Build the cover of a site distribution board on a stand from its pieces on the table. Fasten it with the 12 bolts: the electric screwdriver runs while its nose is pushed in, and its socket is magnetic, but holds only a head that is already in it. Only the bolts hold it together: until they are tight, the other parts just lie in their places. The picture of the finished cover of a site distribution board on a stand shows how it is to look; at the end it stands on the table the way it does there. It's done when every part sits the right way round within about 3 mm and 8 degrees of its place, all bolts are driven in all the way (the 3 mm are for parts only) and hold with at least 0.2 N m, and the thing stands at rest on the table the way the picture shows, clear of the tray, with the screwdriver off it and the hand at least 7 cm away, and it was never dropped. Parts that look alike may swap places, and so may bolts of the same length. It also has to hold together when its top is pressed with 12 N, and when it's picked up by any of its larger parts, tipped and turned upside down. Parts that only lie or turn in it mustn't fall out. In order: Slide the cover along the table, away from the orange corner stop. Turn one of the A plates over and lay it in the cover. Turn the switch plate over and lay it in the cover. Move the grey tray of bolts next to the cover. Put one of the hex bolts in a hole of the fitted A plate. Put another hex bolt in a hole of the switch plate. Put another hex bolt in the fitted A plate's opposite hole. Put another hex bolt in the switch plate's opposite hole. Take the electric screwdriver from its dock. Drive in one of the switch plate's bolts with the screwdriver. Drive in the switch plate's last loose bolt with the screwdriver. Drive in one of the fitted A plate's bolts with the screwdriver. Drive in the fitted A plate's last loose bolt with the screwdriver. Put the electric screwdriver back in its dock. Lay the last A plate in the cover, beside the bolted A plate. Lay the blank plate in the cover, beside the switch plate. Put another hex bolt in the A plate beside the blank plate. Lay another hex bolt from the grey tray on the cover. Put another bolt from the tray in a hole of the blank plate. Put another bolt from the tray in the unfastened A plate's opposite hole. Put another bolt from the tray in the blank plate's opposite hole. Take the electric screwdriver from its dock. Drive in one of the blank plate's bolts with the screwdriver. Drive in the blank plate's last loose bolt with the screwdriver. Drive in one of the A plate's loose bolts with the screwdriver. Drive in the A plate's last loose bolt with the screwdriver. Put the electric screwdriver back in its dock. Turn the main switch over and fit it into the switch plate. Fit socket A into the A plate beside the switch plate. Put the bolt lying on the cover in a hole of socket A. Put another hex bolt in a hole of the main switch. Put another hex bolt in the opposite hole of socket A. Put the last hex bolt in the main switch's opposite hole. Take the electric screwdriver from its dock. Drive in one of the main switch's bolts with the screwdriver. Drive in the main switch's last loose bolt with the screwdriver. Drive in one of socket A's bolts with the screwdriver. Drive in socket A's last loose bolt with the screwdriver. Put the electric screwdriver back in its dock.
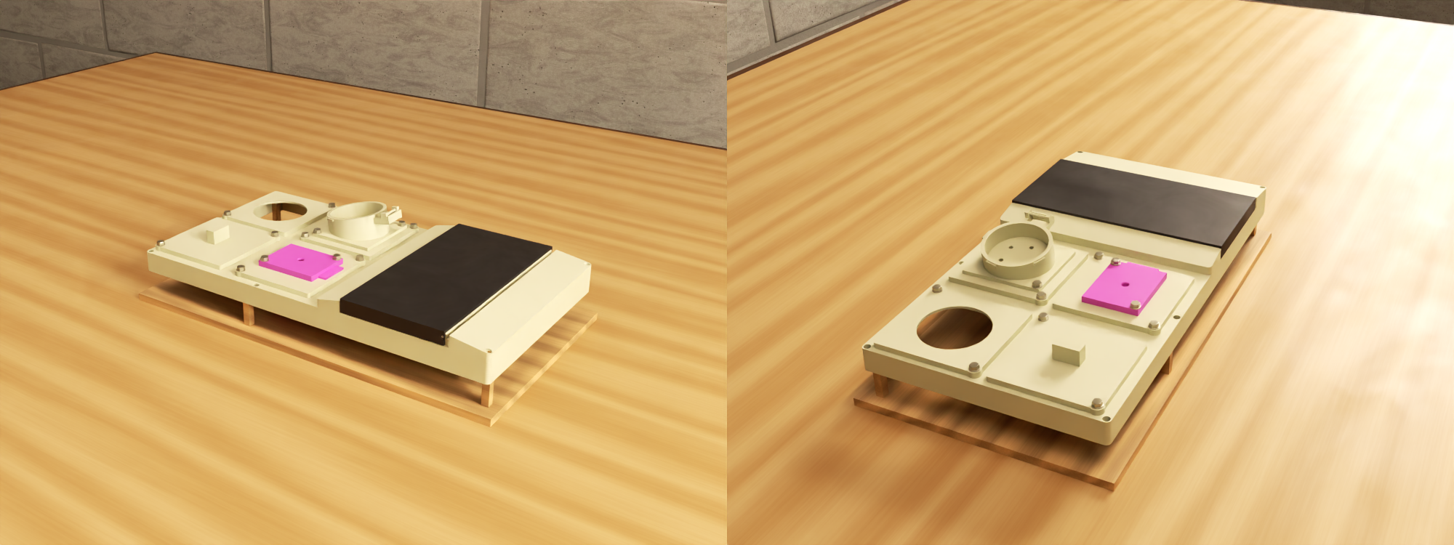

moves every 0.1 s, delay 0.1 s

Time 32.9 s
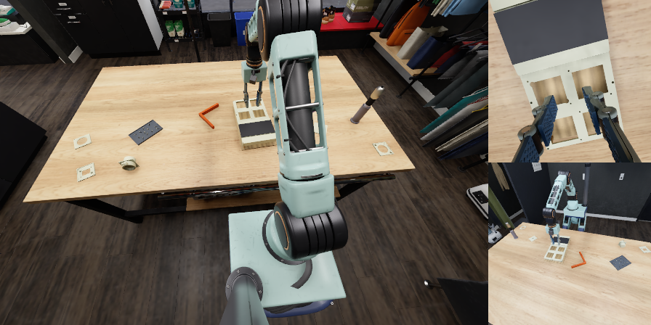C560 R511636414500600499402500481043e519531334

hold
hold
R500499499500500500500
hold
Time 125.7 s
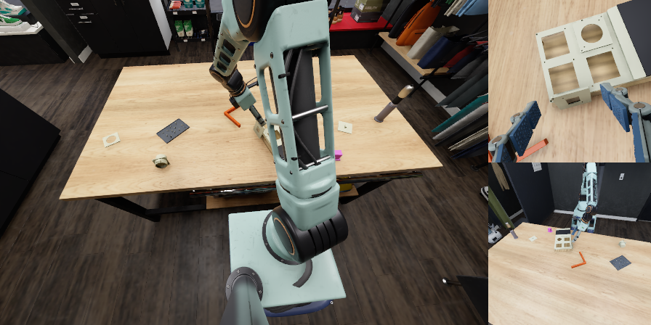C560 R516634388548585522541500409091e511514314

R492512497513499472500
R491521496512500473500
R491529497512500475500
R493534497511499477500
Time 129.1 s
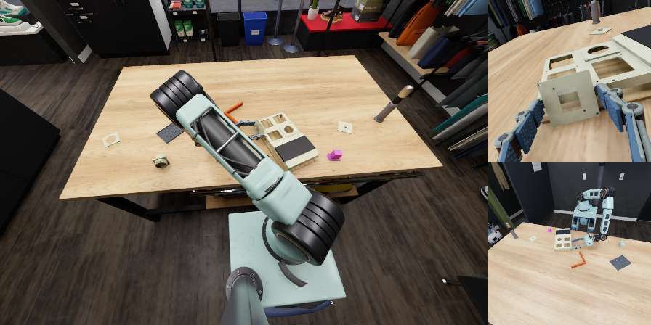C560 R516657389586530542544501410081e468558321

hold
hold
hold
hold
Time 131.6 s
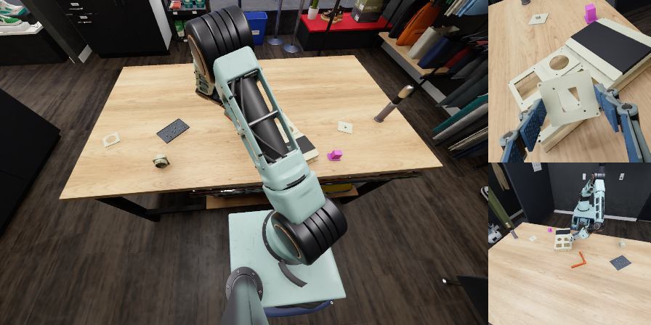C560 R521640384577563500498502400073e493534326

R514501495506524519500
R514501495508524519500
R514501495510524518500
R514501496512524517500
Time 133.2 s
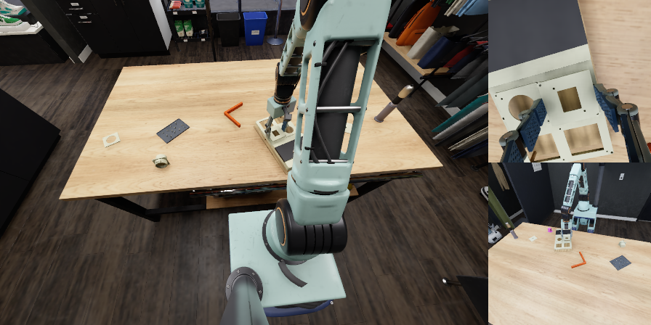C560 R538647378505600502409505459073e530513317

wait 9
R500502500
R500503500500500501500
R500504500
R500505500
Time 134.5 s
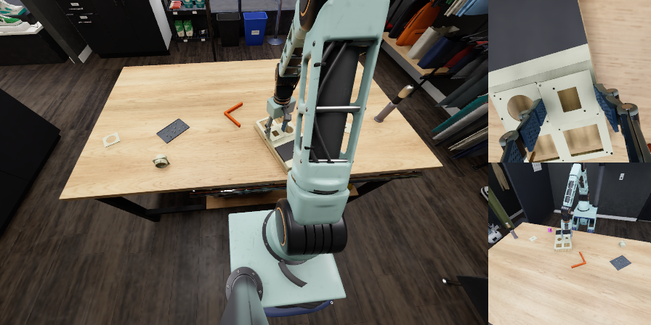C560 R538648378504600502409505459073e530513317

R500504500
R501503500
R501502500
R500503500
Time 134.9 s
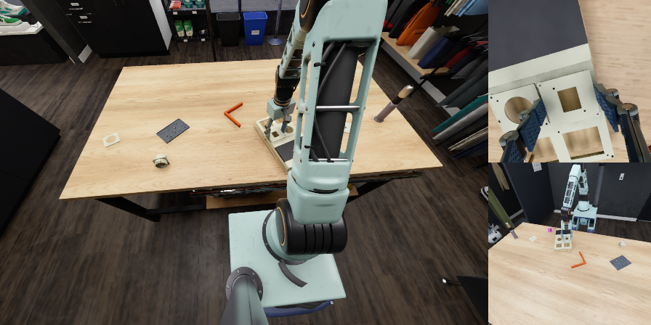C560 R538650378504600502409505459073e531514319

R500503500
R500503501
R500500500
hold
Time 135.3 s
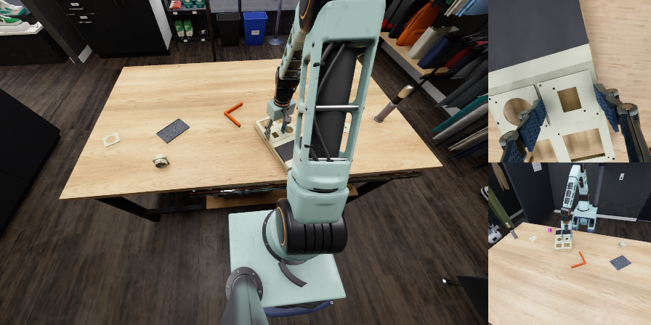C560 R538651379504600502409504458073e531515319

hold
hold
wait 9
R500500501500500500514
R500500501500499500507
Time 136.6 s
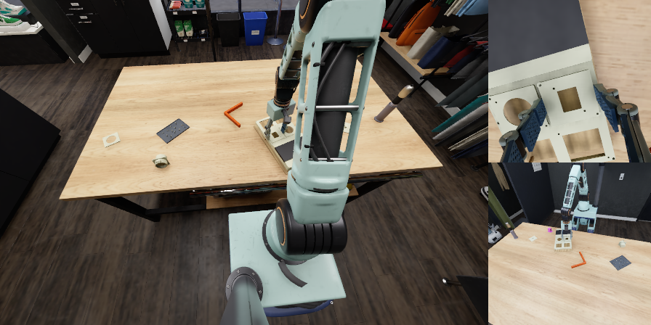C560 R538651378504600502409505459073e531514319

hold
R500500500500500500500
R500497500
R500490500
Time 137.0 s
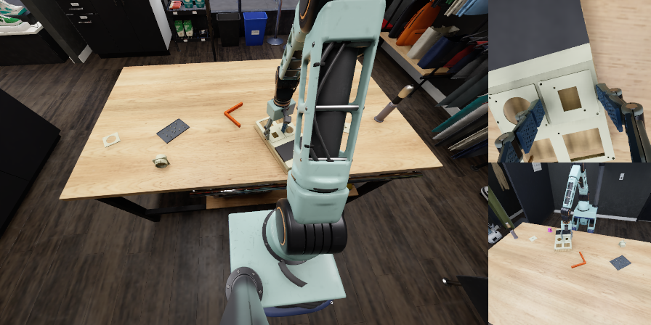C560 R538651379504600502409504458080e531514319

R500484500
R500483500
R500486500
hold
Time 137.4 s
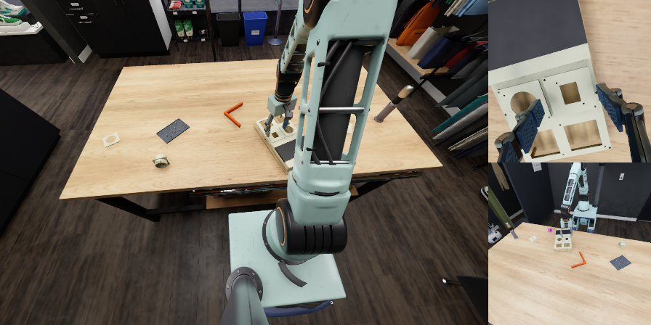C560 R538645379504600502409505458080e531512316

R500498500
hold
R500500500
hold
hold
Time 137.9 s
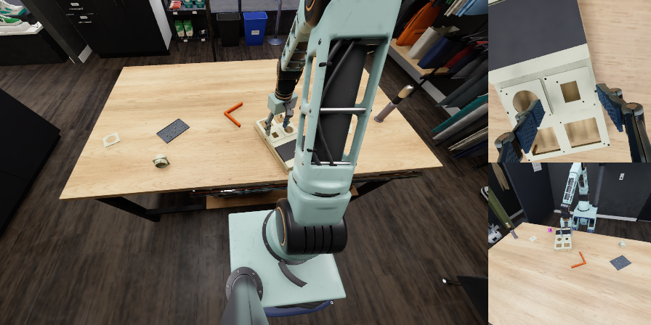C560 R538643379504600502409505458080e531511315

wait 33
R500498500
R500495500
R498491500500501500500
R494487499500502500504
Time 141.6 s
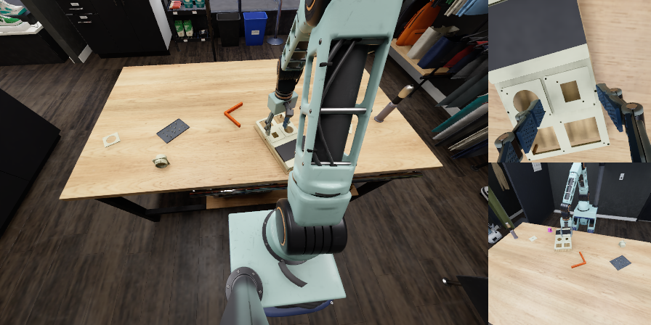C560 R538642379504600502409504458080e531511314

R484487498500506500500
R473491496499510501507
R463496495499513501500
R458499494500515500505
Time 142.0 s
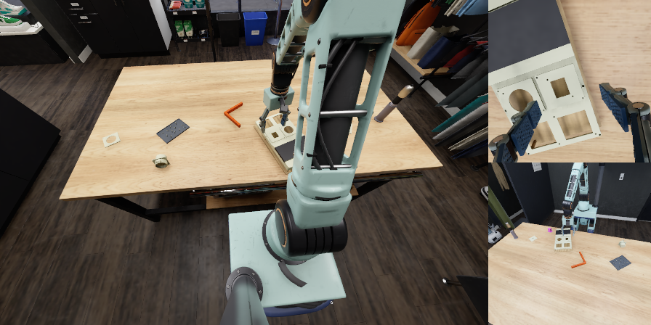C560 R533638378504600502407504464089e528509311

R456500493500516500500
R454500493500516501505
R454500494500516501500
R453499495500516501503
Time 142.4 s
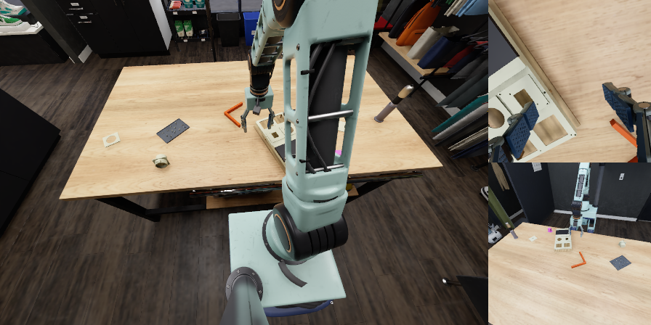C560 R515637375504600501401504486097e519509309

R454499495500516501500
R454500495500516502504
R454499495500516502500
R454499495500516501500
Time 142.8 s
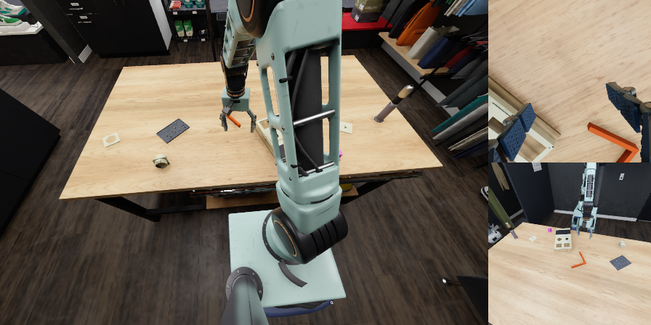C560 R495637373503600500401503511105e510510307

R453498495500516501500
R452499495500517501500
R453500495500517501500
R455501495501516501500
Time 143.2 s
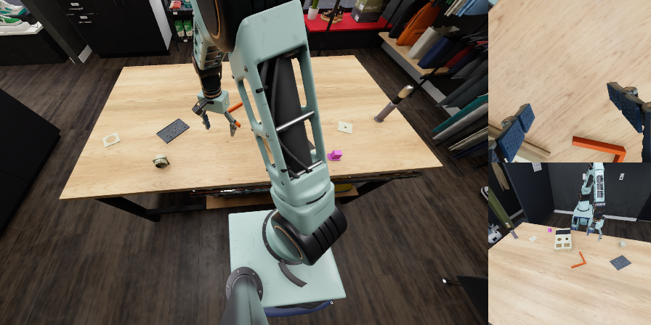C560 R472636370502600500408502539108e500513306

R456501494501515501505
R459500494500514501500
R466500495500511501500
R479500497501507501500
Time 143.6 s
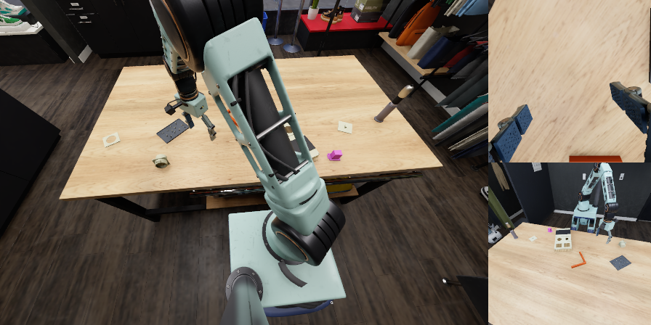C560 R455636368502600500418502557114e490517305

R489500498501504501497
R496500499
hold
hold
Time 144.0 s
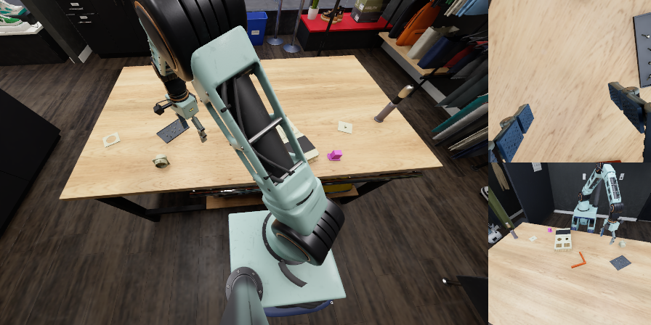C560 R447636367501600500424501565110e487519304

hold
hold
hold
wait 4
B500504500
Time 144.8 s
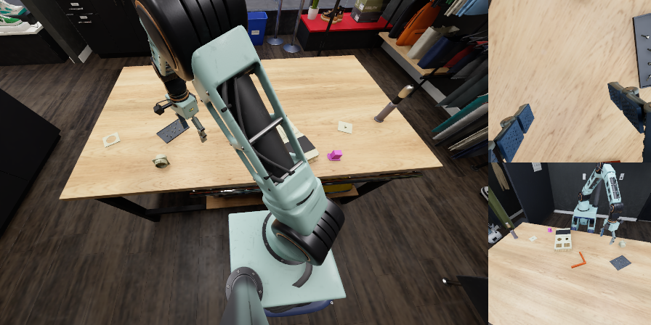C560 R447636367501600500424500565109e488519304

B500511500
B500519501
B500525501
B500528501
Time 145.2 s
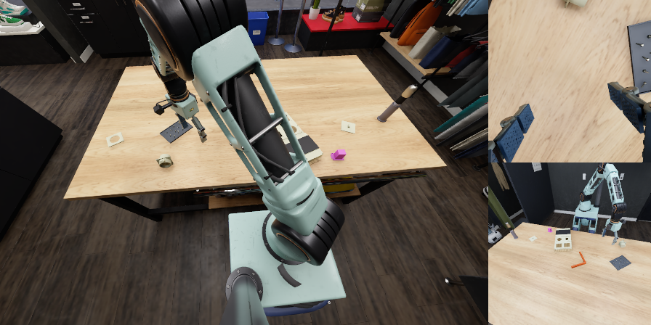C560 R447636367501600500424500565109e489519304

B500527501
B500522500
B500514500
B500505500
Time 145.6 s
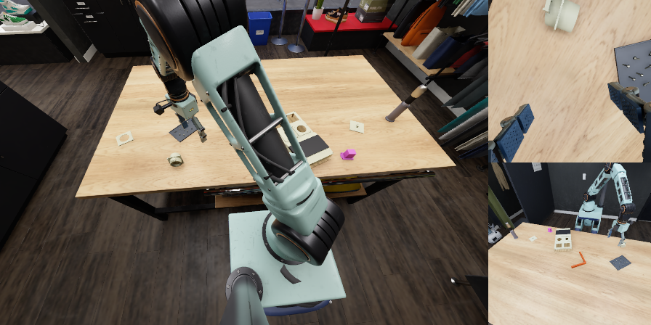C560 R447636367501600500424501565109e488519304

hold
hold
hold
R500500500
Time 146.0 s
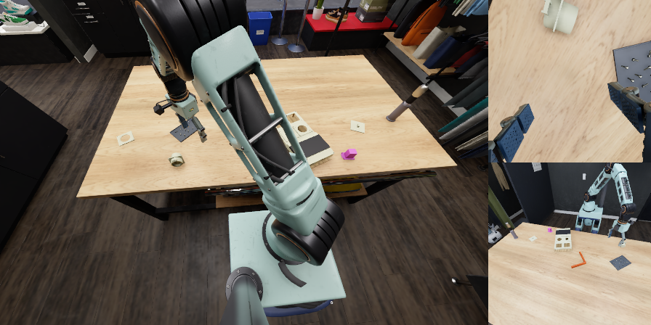C560 R447636367501600500424500565109e487519304

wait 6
R499500501
R496502504
R492504510
R486507519
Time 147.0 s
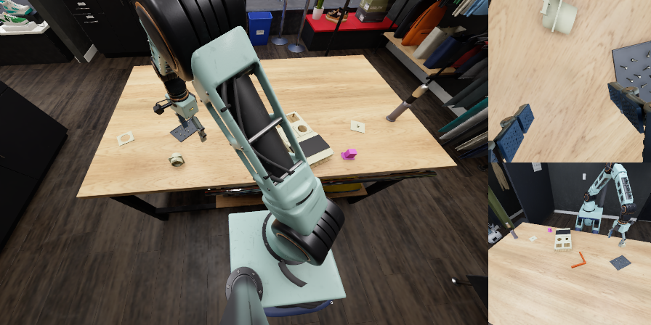C560 R446637368501600500424500565109e487519305

R481510526
R478511530
R476511532
R476511532
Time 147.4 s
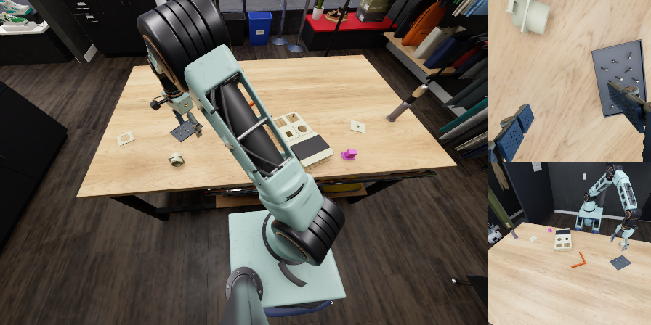C560 R440640376501600500424501565109e481530313

R476513531
R476513530
R480510527
R485506519
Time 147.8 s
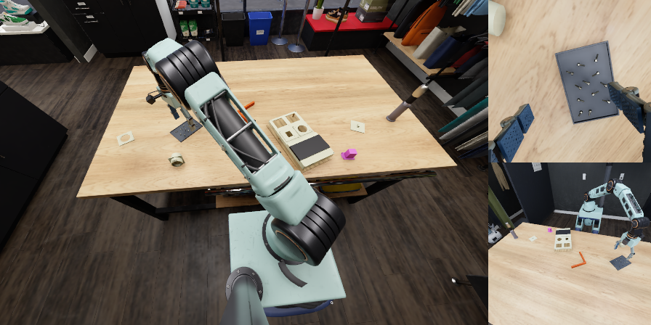C560 R428646391502600500424502565110e476548323

R491504511
R496502505
hold
hold
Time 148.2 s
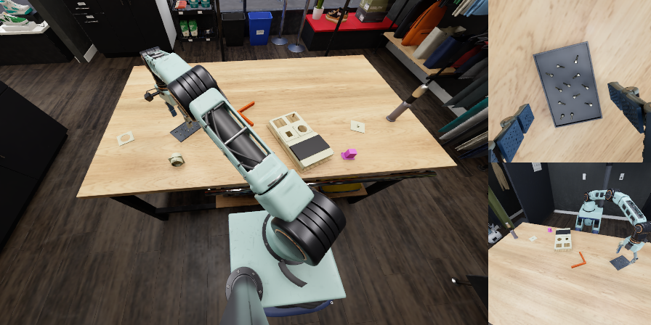C560 R424648397501600500424501565110e474559327

hold
hold
hold
hold
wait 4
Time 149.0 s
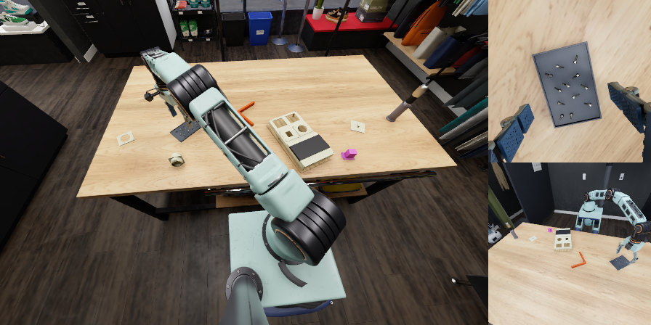C560 R424648397501600500424500565109e474559327

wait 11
R500500500500501500500
R499504500
R499509499500501500500
R500516499500501500500
R501520500500502500500
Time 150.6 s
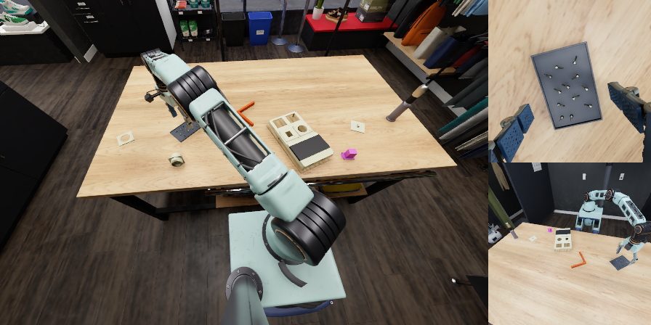C560 R423649397501600500425500566109e474560327

R500521501
R500519501500501500503
R500516500500501500503
R500512500500500501497
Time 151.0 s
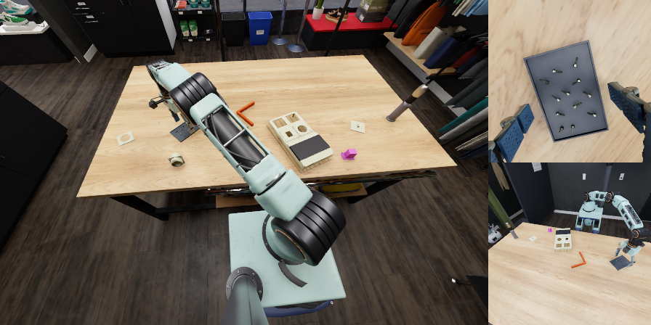C560 R424657397501600500426501567109e473564328

R500509500
R501505500500500500500
R500503499
hold
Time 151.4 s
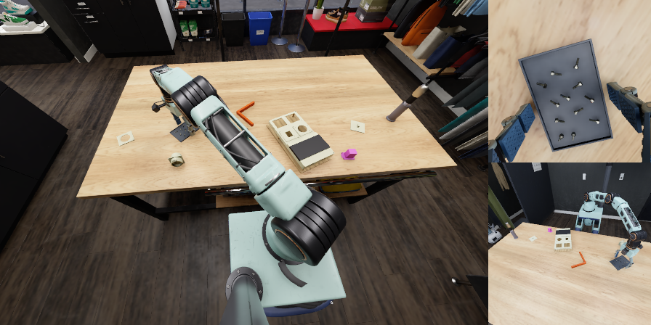C560 R424663397501600500426501567106e473566329

hold
hold
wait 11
R500500500500500500481
hold
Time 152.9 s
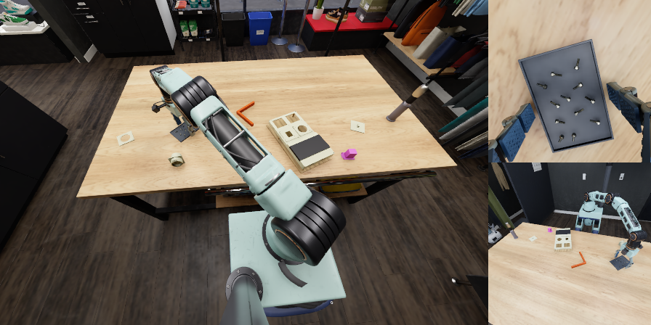C560 R424663397501600500426501567107e473566329

hold
hold
hold
hold
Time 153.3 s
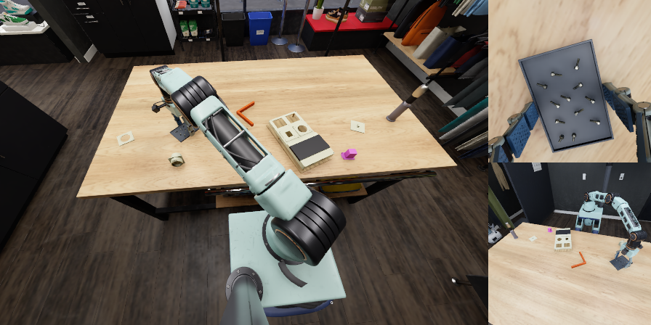C560 R424663397501600500426501567096e473566329

hold
hold
hold
hold
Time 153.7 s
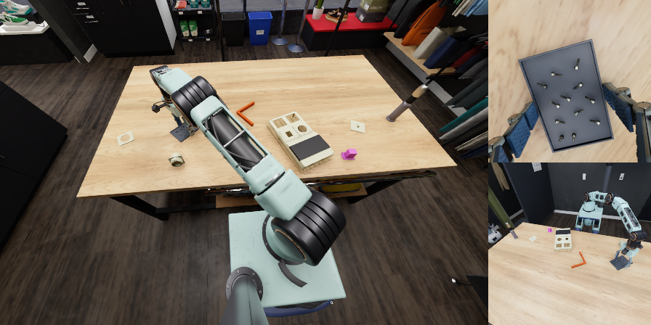C560 R424663397501600500426500567096e473566329

hold
hold
hold
R500498501
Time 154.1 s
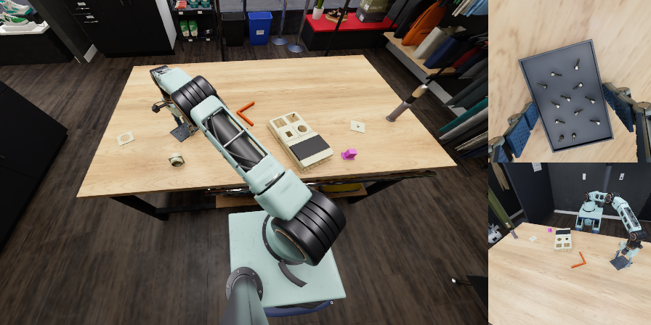C560 R424663397501600500426500567096e473566329

R500495501
R502488499
R505480497
R512473492
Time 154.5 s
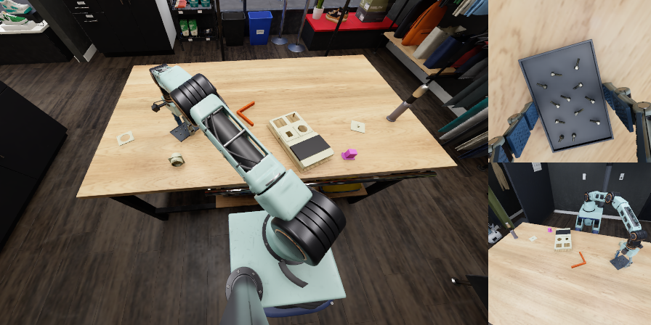C560 R425662396501600500426501567096e474564328

R522475485
R531479479
R536481475500499500500
R536481475
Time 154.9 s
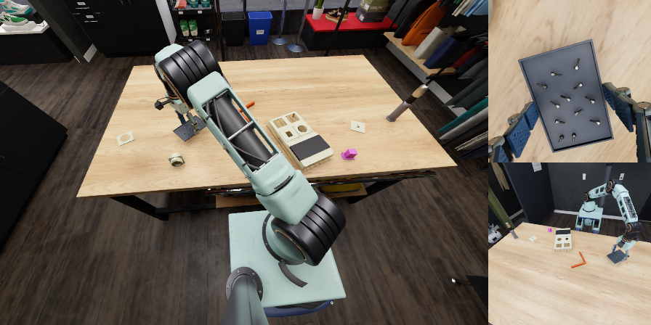C560 R435652389500600501426499567096e477546323

R536480476499499499500
R536480476
R536480475
R536481474499499499500
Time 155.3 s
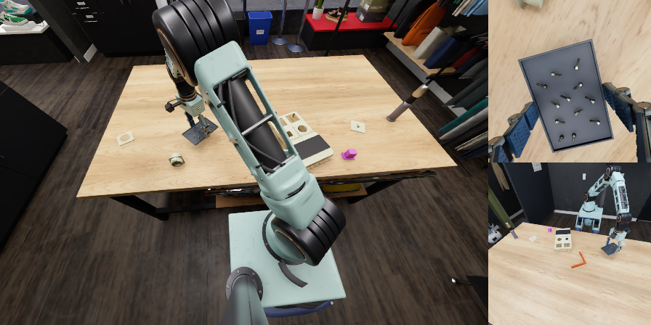C560 R451645378500600501425500566096e486528315

R535481475
R535482477
R533484479
R524488485
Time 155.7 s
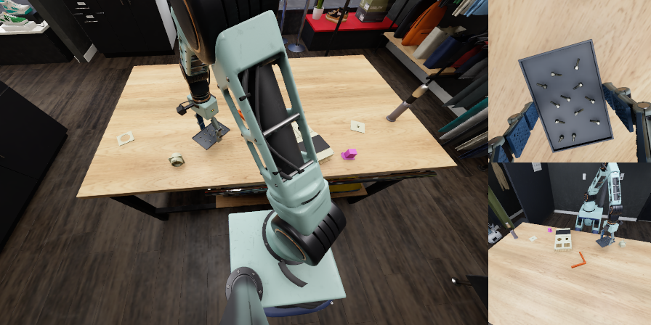C560 R466639368500600500424500565096e495515306

R514491491500499499500
R506494497
R502496499
hold
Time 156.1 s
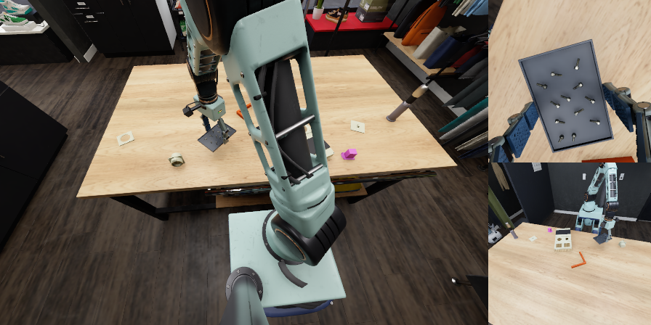C560 R471636364501600500424501565096e500510302

hold
hold
hold
B500496500
B500490500
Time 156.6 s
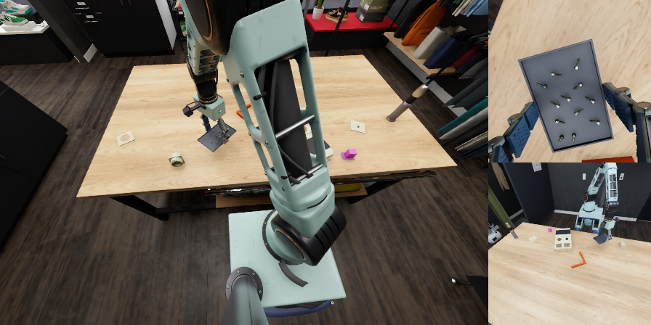C560 R471636365501600500424501565096e500511302

B500484500
B500479500
B500475500
B500470500
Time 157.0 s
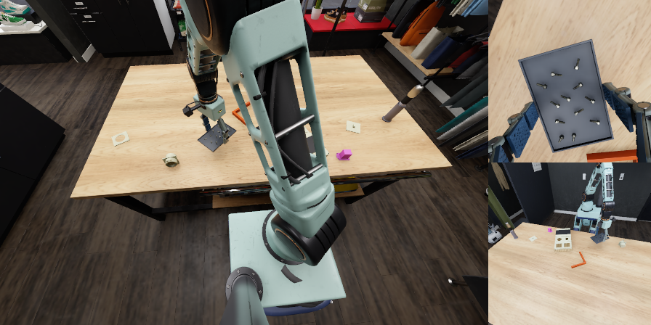C560 R472636365501600500424501565096e499511302

B500467499
B500465499
B500465500
B500466500
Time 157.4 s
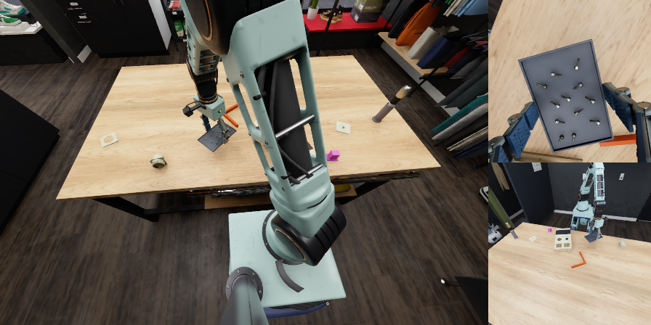C560 R471636365501600500424501565096e498511301

B500468500
B500471500
B500475500
B500479500
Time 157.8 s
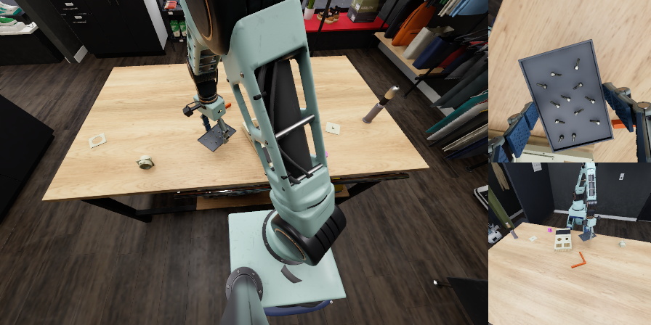C560 R471636365501600500424501565096e500511302

B500485500
B500491500
hold
hold
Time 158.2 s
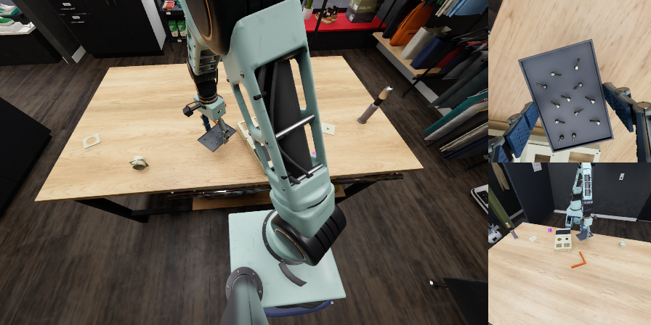C560 R471636365501600500424501565096e500511302

hold
hold
hold
hold
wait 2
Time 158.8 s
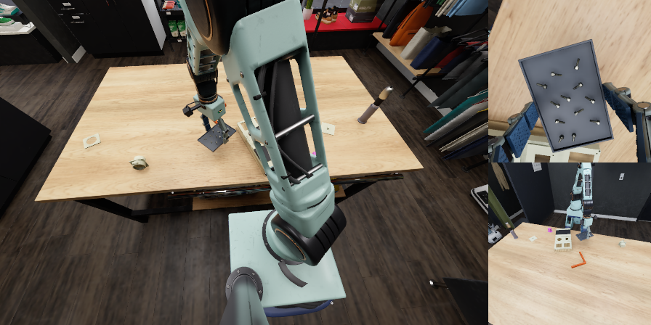C560 R471636365501600500424501565096e500511302

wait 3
R500498500
R500501499
R500507499
R501516499
R501524500
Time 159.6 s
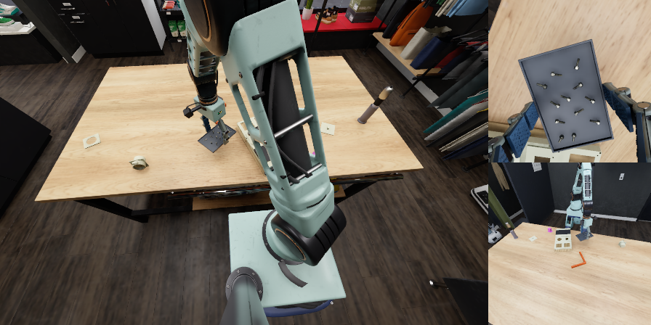C560 R471638364501600500424501565096e499511303

R501530501
R501531502
R501529501
R501524500
